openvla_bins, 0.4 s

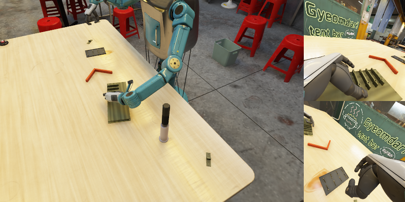R -428 -561 1463, 12 78 61, -71 50 -50, 15, tips 17 26 106, 17 68 107, 6 44 74. L -225 -41 1160, -13 -16 98, 99 -11 11, 53, tips 15 -1 125, 15 -93 125, 6 -44 73. Base. Camera 833, 1 -71 -71

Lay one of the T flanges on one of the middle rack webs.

128 128 128 128 128 128 39 128 128 128 128 128 128 128 128 128 129 118 118 128 128 128 141 128 128 128 128 128 128 128 128 128 128 128 128
